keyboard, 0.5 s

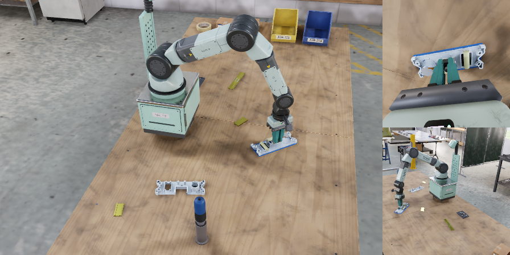R 314 1134 1241, 0 100 0, -92 0 -39, 12. Camera 1183, -3 65 76, 100 5 0

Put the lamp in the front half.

> d1 f5 x12
